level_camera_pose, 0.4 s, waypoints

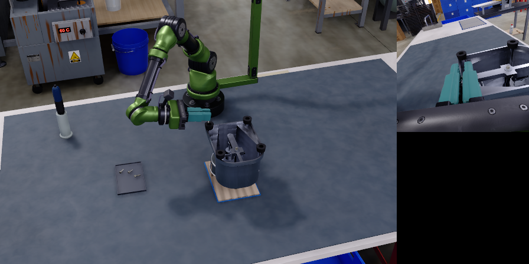R 10 964 1305, 98 15 15, 15 2 -99, 8. Camera 1209, -1 62 78, 100 2 0
R503741576598515515515502401008

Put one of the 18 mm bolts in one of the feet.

R503742577598515515515502401000
